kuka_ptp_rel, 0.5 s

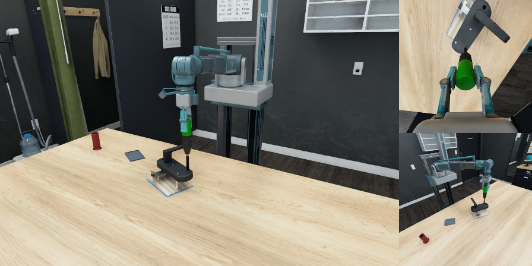R joints -13 96 145 141 0 -96 -92, 772 167 1030, 0 0 -100, -96 -27 0, 37. Torso joints 690. Base. Camera 1584 741 1378, -79 -50 -35, -53 85 -2

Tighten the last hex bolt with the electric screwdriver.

PTP_REL {A1 0.06, A2 1.29, A3 0.9, A4 0.9, A5 0.00, A6 -1.22, A7 -0.06}
GRIP(20.4)
